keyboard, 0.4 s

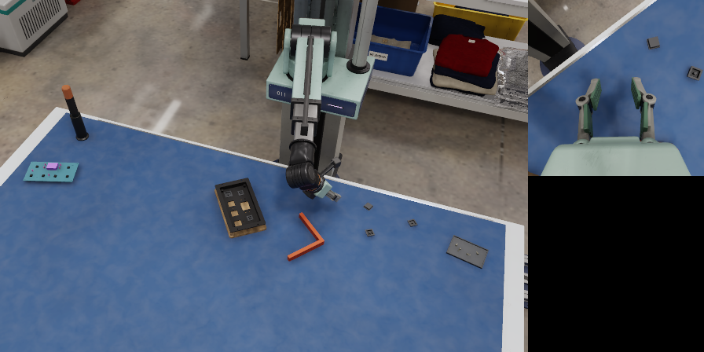R 240 1322 1106, 51 78 38, 59 1 -81, 49. Base. Camera 1390, 1 75 66, 100 -1 0

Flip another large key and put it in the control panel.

> d81 f14 s9 i7 q5 l8
